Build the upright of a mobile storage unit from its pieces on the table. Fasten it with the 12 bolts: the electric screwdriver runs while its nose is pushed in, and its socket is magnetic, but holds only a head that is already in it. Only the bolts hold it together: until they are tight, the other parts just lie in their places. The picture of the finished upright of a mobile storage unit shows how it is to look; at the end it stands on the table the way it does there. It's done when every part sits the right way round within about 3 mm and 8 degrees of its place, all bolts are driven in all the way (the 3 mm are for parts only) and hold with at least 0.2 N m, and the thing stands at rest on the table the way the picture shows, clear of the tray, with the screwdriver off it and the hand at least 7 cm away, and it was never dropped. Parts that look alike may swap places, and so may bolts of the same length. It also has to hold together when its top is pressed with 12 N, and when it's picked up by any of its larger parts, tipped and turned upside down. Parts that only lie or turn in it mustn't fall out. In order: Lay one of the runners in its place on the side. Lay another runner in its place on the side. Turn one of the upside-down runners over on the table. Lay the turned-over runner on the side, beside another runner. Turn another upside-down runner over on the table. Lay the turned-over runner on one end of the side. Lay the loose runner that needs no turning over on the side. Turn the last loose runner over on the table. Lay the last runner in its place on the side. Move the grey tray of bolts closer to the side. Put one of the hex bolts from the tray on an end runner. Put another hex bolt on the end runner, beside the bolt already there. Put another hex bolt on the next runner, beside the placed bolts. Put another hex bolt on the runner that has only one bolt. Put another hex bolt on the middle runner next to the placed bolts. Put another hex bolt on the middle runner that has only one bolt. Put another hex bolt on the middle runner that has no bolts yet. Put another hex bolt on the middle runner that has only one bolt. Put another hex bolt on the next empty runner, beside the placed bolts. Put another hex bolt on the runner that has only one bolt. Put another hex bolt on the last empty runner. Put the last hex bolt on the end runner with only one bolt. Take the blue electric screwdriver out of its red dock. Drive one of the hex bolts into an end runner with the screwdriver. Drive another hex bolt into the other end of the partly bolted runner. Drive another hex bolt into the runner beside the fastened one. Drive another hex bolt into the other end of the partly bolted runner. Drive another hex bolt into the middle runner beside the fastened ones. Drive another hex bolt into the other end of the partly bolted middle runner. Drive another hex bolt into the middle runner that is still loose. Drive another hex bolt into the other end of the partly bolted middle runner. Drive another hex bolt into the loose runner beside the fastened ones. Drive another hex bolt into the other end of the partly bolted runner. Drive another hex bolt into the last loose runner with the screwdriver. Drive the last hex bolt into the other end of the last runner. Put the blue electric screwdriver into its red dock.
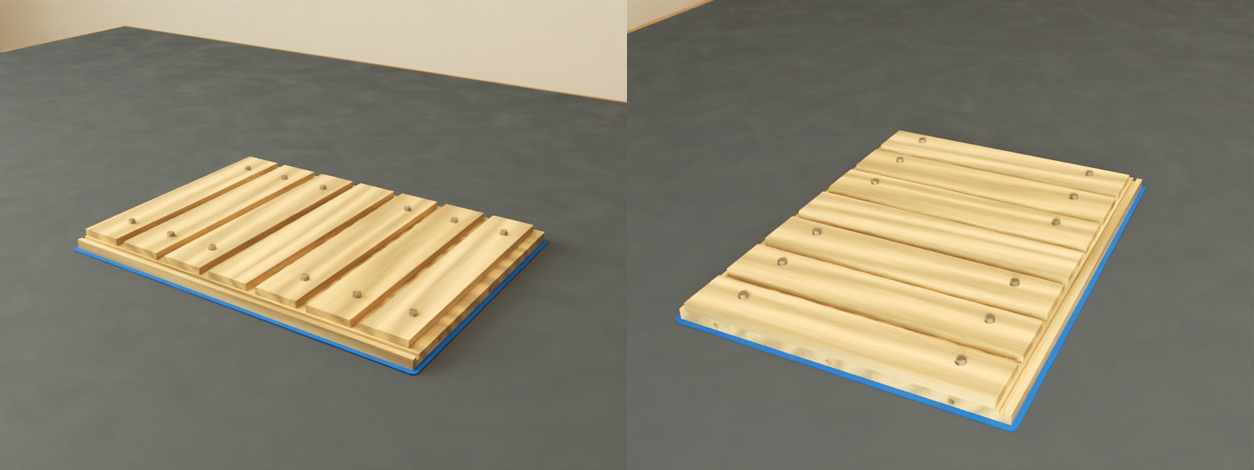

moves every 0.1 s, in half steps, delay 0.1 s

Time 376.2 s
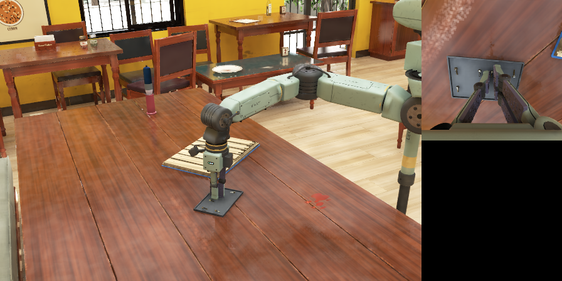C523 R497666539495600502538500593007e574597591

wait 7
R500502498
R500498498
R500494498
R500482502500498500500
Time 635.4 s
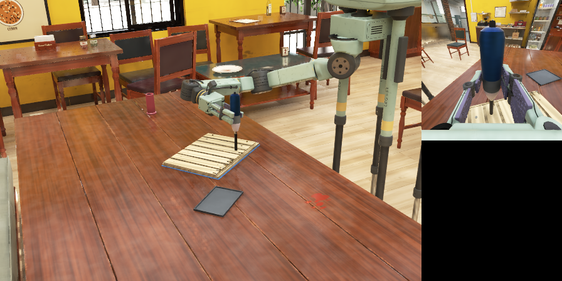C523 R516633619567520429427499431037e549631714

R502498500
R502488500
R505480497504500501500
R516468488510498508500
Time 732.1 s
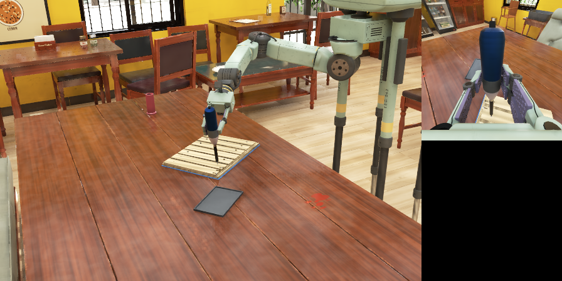C523 R497630582474544414404499528037e548590717

R503502503
R500502502
R500502502
hold
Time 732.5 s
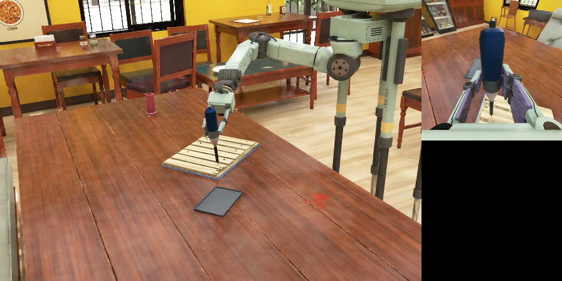C523 R497630582474544414404499528037e548591718

R498502502
R496502501
R498500500
R504500499
R504498499
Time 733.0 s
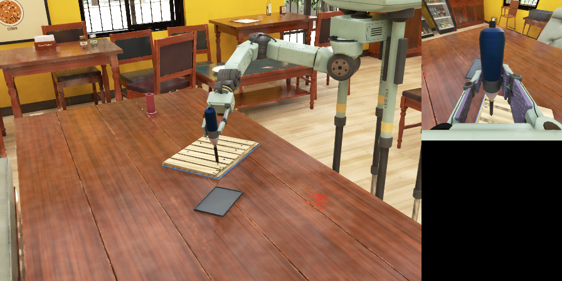C523 R497630582474544414404499528037e548591717

R498498498
hold
R500498498
R502498498
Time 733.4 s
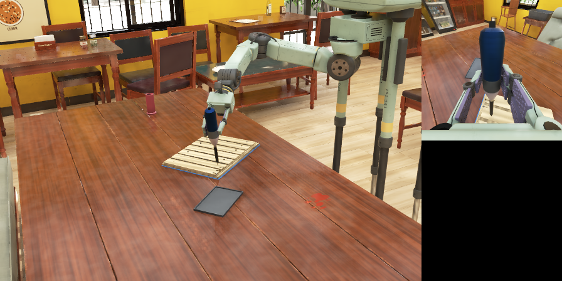C523 R497630582474545414404499528037e548591717

R499498496
R500498498498500500500
R500496502496500501500
R502496510490500502500
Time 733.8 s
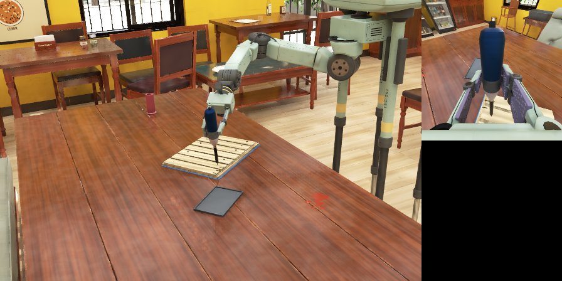C523 R497630582474544414404499528037e548591717

R506496519485500505500
R508498525481500506500
R508498525481500506500
R507500523482500504500
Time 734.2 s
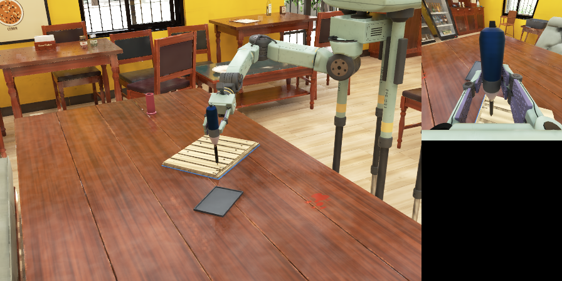C523 R498630586473533410404499529037e550598724

R508500525482500504500
R507500521485500505500
R505500515489500505500
R504500509492500502500
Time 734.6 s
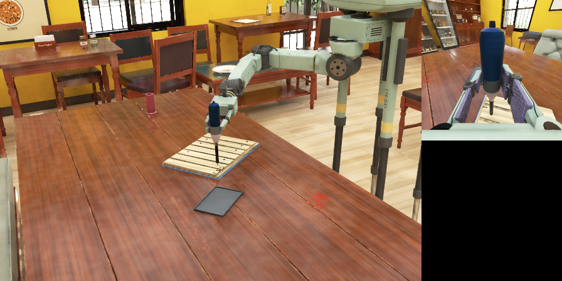C523 R499630591472521407404499529037e554610731

hold
hold
hold
hold
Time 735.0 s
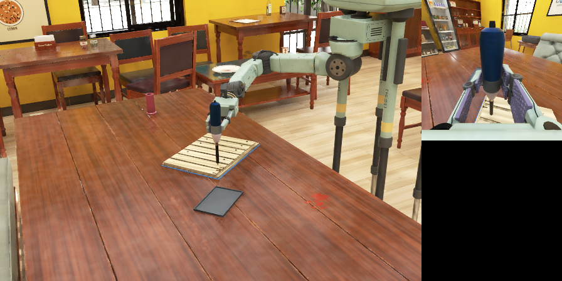C523 R500631591472519406404499529037e554613731

hold
R500500500
hold
R500502500
R500502500
R500504500
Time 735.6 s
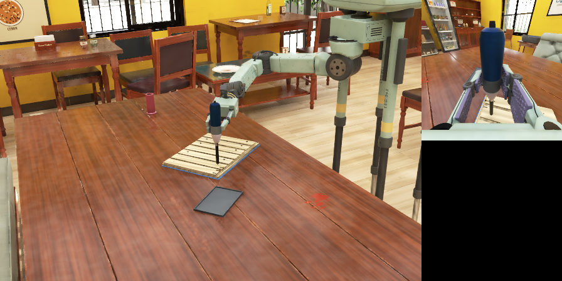C523 R500631591472519406404499529037e554613731

R500506500
R500508500
R500508500
R500508500
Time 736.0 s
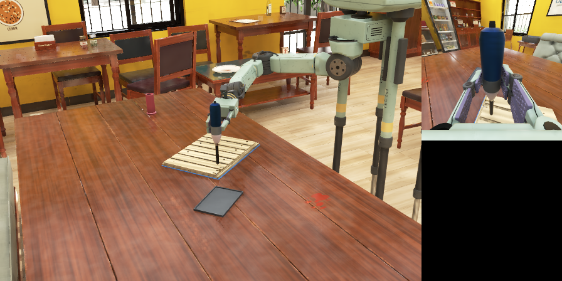C523 R500631591471519406404499529037e554614731

R500508500
hold
hold
R500508500
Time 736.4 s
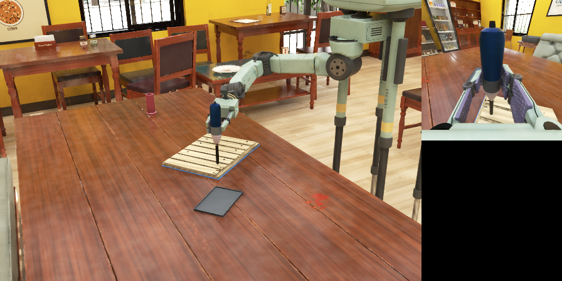C523 R500632592471519406404499529037e554614731

hold
R498508500
hold
hold
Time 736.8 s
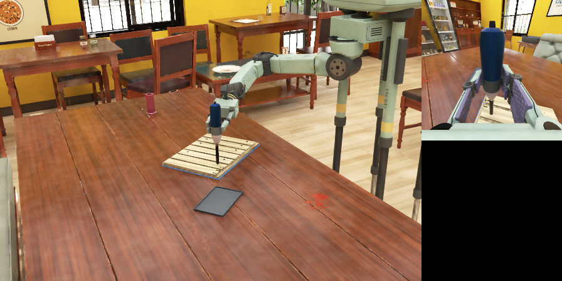C523 R500632592472518406404500529037e555615731

R500508500
hold
R500508498
hold
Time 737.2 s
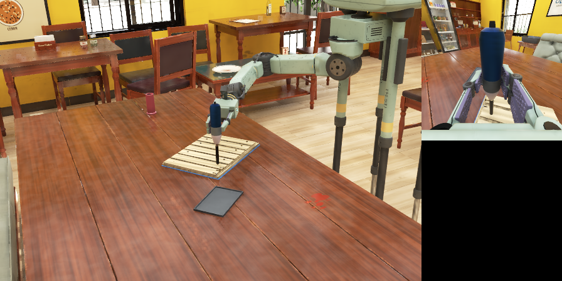C523 R500632592471518406404500529037e554615731

R500508498
hold
hold
R500508498
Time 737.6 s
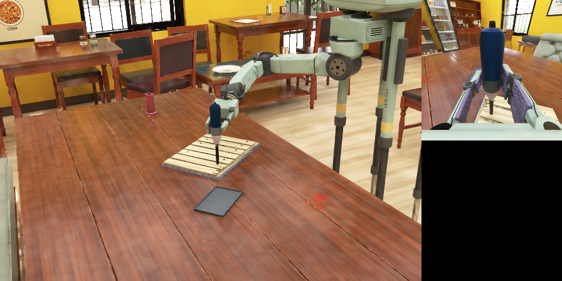C523 R500632592471519406404499529037e554615731

hold
R502508500
hold
R500508498
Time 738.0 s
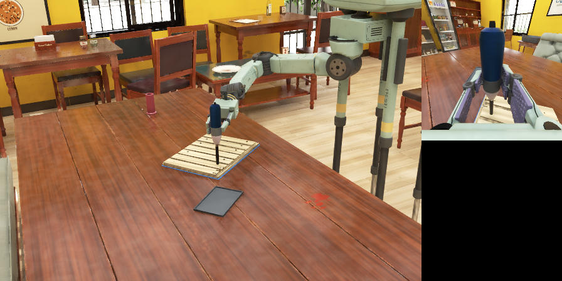C523 R500632592471519406404499529037e554614731

R500510498
hold
hold
hold
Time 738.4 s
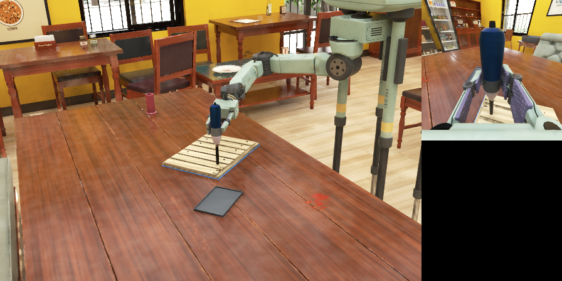C523 R500633591471519406404499529037e554614731

R500510498
hold
hold
R500508500
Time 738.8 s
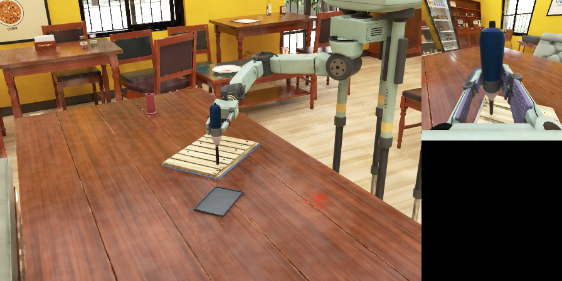C523 R500633591471519406404499529037e554615731

hold
hold
hold
hold
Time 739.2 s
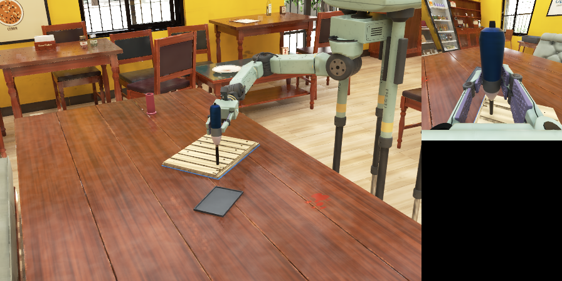C523 R500633592471519406404499529037e554615731

hold
hold
hold
hold
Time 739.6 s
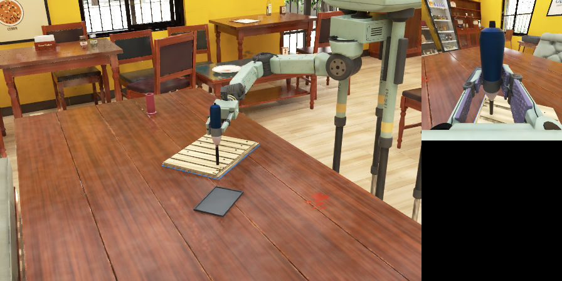C523 R500633592471519406404499529037e554615731

hold
R500508500502500500500
R500508500
hold
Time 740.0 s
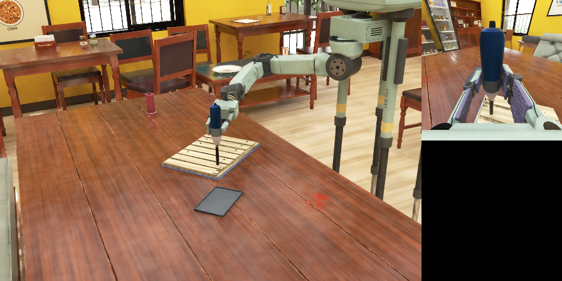C523 R500633592472519406404499529037e554615731

hold
hold
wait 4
R500506500
R500504500
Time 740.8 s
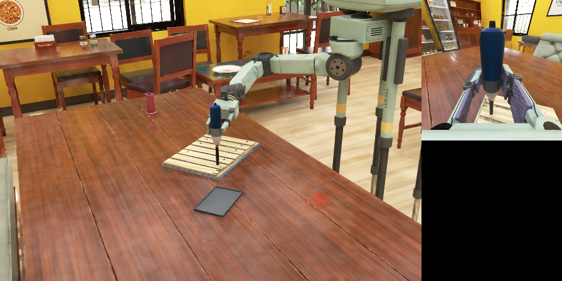C523 R500633591471519406404499529037e554615731

R500498498
R500488498
R501478494504496499500
R501466485510490498500
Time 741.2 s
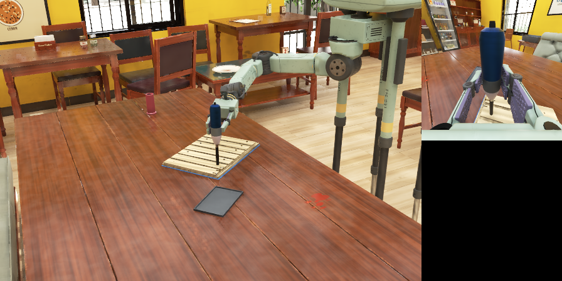C523 R500632591472520406404499528037e554613731

R501468477518484498500
R506480462528476496500
R511492450534468496500
R518502443538464497500
